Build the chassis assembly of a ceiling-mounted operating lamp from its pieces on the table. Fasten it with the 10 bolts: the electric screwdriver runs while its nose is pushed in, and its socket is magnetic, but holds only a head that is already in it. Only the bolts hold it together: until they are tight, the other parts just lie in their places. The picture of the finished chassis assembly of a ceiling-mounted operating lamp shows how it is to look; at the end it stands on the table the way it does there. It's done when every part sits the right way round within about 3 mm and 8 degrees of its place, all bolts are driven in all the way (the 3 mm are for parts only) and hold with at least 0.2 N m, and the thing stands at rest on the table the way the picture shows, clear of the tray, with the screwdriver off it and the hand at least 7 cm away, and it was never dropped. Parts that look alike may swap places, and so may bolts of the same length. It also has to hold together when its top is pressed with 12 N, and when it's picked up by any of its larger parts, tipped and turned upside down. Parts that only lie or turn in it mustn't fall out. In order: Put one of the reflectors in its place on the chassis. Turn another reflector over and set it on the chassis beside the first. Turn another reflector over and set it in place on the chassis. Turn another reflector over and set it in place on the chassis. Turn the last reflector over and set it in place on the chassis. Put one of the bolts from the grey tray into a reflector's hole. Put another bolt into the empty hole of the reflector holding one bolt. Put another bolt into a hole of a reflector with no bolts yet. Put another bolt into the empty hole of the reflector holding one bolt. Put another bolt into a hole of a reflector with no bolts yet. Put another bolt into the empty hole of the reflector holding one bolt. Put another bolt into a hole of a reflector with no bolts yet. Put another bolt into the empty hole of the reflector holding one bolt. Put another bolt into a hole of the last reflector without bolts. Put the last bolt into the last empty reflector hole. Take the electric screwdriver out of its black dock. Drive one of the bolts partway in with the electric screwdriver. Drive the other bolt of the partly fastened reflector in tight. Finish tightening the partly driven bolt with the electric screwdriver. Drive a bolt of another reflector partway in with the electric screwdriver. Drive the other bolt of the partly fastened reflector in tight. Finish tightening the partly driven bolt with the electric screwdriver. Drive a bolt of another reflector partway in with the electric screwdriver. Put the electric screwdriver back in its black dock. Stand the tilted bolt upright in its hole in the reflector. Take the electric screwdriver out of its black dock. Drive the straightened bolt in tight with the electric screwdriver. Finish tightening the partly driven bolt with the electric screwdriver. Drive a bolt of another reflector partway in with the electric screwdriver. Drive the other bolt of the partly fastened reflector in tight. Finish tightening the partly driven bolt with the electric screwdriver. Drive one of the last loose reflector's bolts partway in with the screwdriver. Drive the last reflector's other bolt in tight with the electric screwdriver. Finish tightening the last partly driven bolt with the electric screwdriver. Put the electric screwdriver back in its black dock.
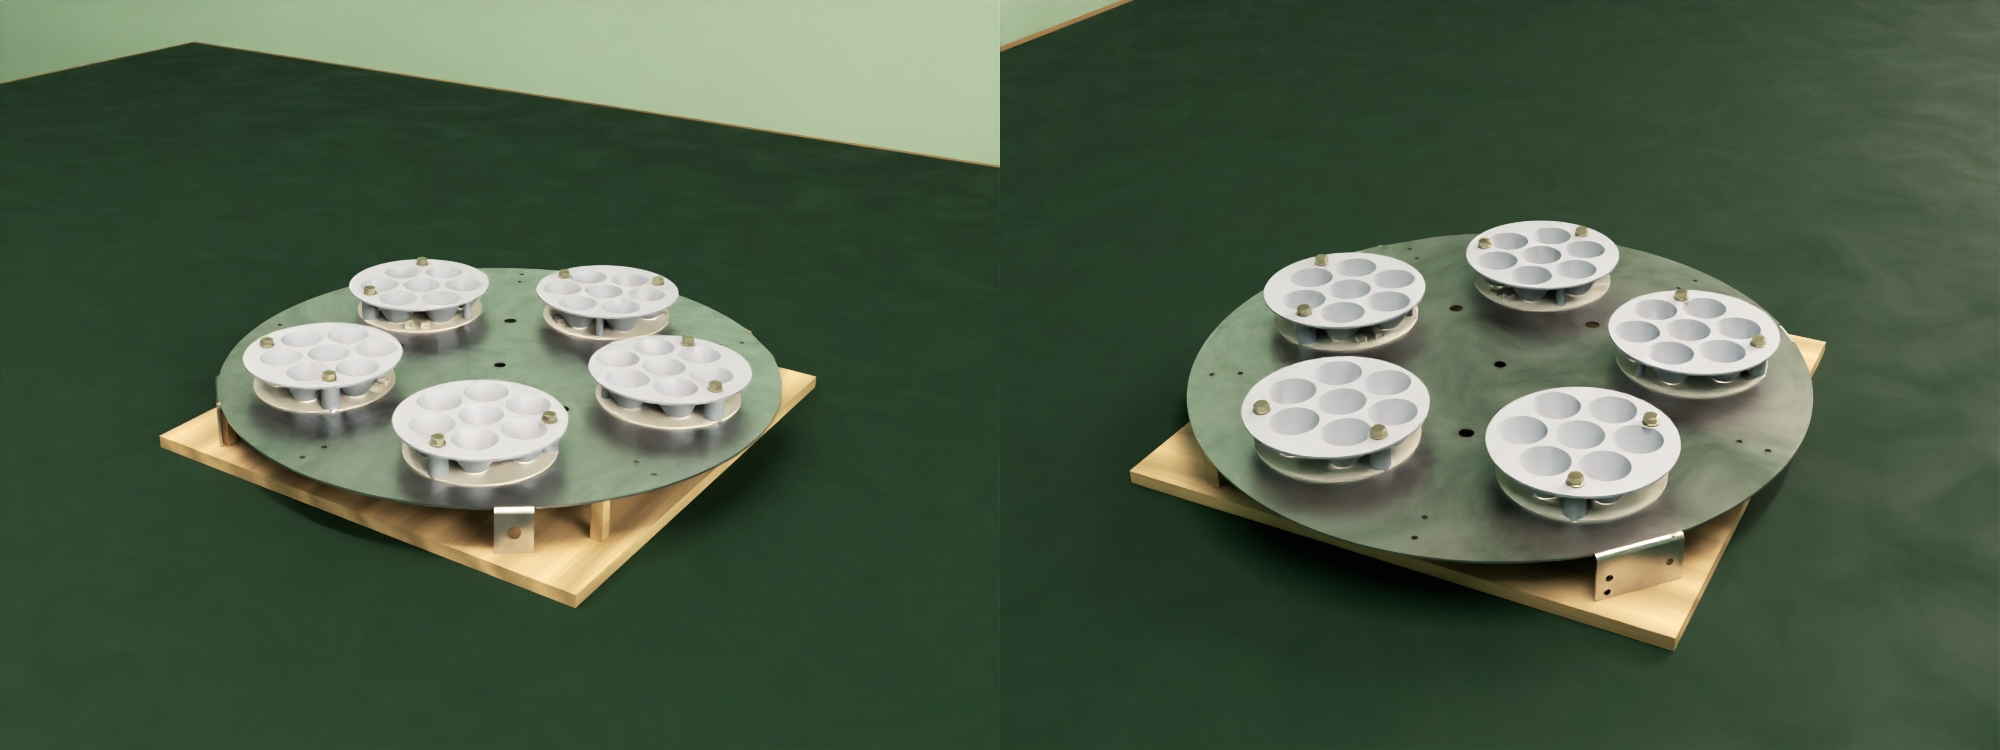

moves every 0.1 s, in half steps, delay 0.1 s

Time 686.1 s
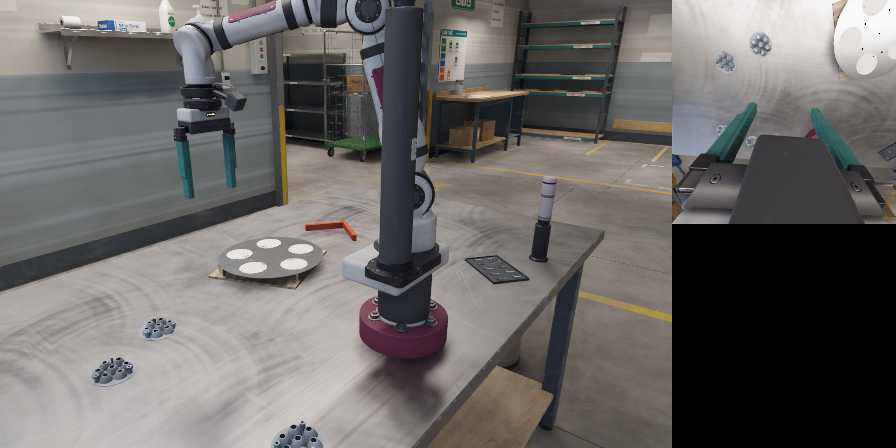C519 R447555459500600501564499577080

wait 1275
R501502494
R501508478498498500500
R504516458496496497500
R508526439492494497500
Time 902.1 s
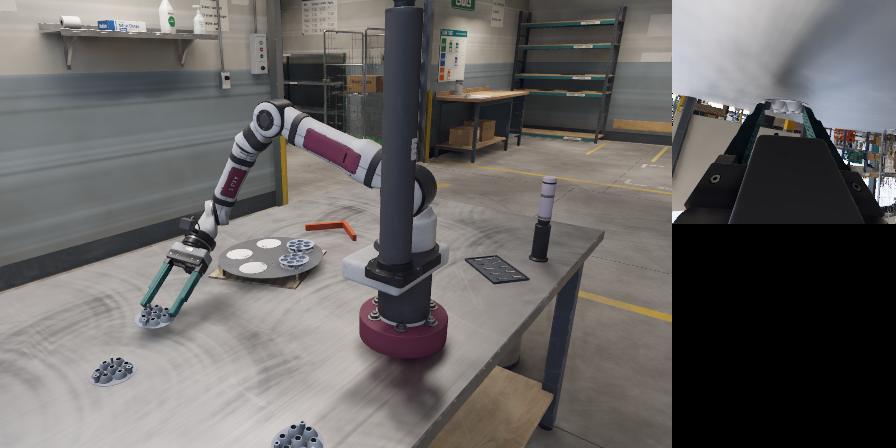C519 R413615460467557424594516471056

R483464492537454568500
R481470491543450572500
R479476491545450573500
R479482493545448573500
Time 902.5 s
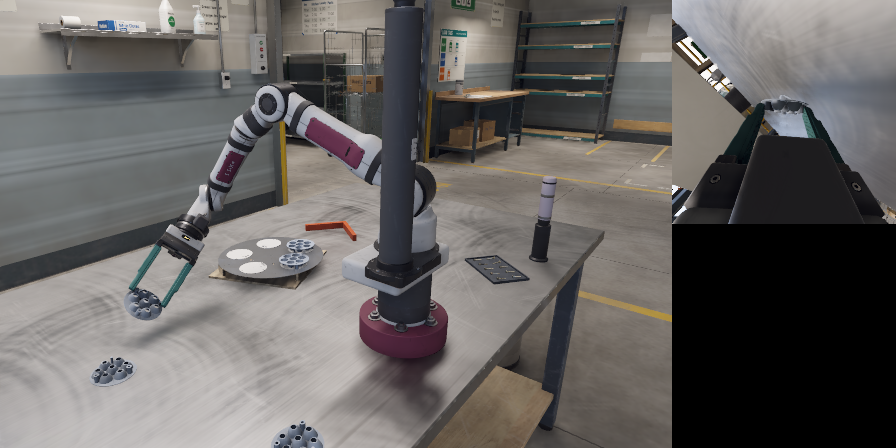C519 R410608458463560429576563514056

R479486493547446571500
R479490493547448569500
R481494493549448569500
R481498493549446567500
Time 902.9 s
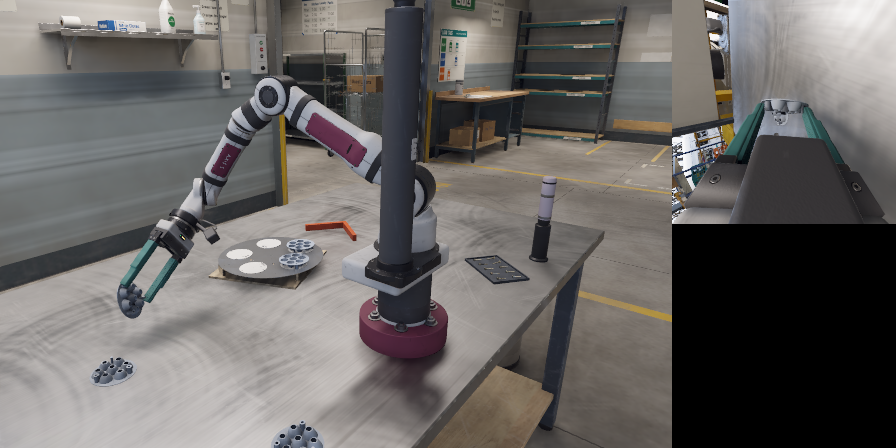C519 R405605456457562434522578559056

R480502495550446565500
R480506495552448564500
R481512493550450559500
R483518494547452555500
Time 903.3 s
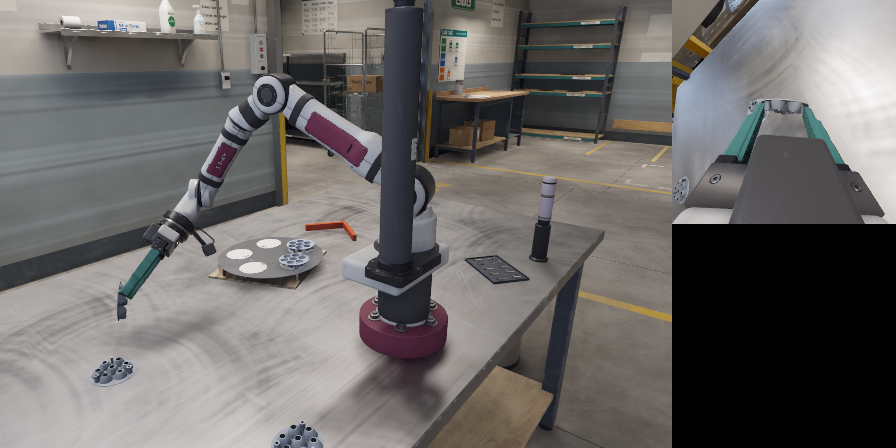C519 R401606455452564440461547580056

R486522496544456550500
R490526499535466539500
R492528499525478526500
R494524499514488514500
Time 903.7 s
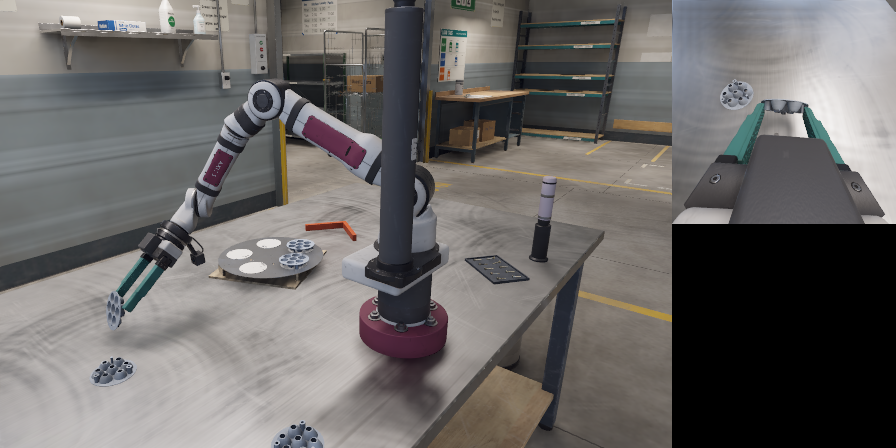C519 R398612454448564443430506571056

R496516499
R498508500
hold
hold
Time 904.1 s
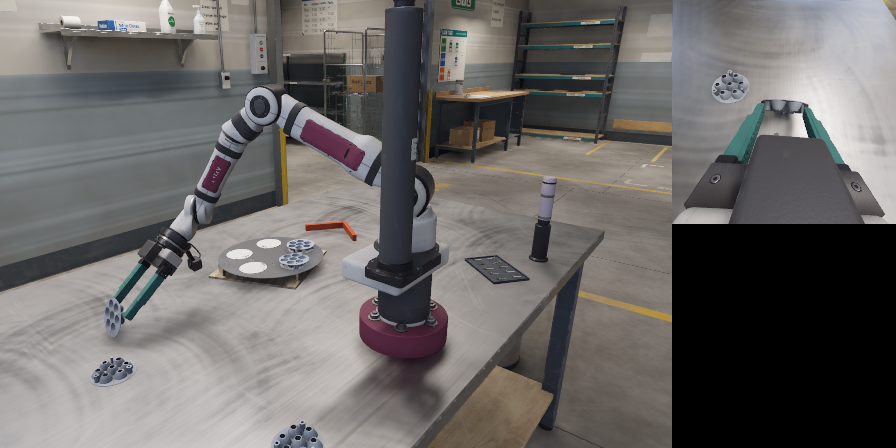C519 R397615454448564444427500568056

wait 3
R500500500502498502500
hold
R500500500500500500500
hold
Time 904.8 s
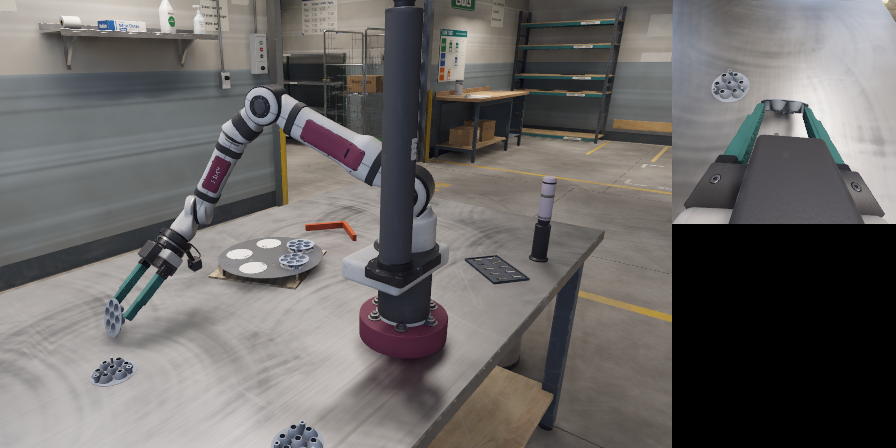C519 R397615454448564444426499568056

hold
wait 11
R502504500
R506510501
R509510505
